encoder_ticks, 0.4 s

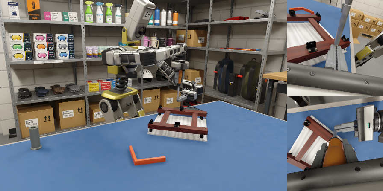R joints 93 3 -82 88 -87 99 -80, 391 64 234, -1 1 -100, 26 97 0, 35. L joints 28 36 -39 85 122 -78 91, 392 77 100, -25 -94 -22, -97 26 0, 2. Torso joints 385. Base. Camera 1036 -1170 507, -58 77 -26, 80 60 1
3108,2084,1119,3045,1061,3170,1137,35,2371,2462,1605,3010,3436,1157,3083,2,385,0,0,2048

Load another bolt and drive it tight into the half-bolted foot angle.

3104,2083,1114,3048,1055,3164,1139,0,2371,2462,1607,3011,3440,1156,3083,0,385,0,0,2048
